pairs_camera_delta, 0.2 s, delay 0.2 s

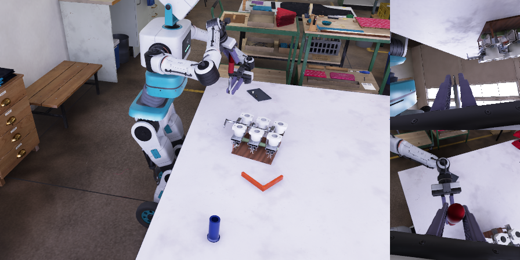R 197 -361 1799, 43 43 79, 70 40 -59, 34. L 193 -210 1901, -47 68 -56, 88 28 -39, 19. Base. Camera 1041, 2 -83 -55

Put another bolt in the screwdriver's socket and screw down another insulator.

R: position x=+15 y=-10 z=-24 rotation rx=+0.0 ry=+0.5 rz=+0.2 grip=-34 | L: position x=+20 y=-23 z=+28 rotation rx=+2.3 ry=+0.1 rz=-0.6 | base forward=+0 left=+0 turn_left=+0.0
